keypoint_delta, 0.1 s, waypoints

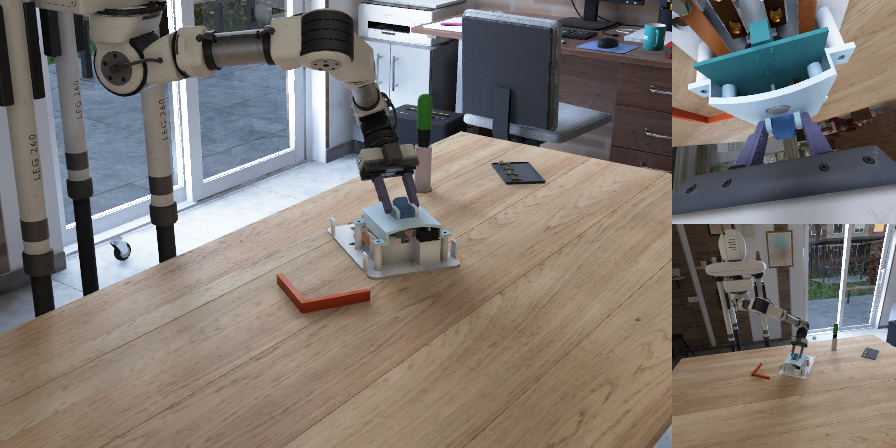R 126 669 1761, 25 66 -71, 94 0 33, 45. Base. Camera 779, 0 37 93, 100 0 0

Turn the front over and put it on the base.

R500500500491499497508499503 B500500500
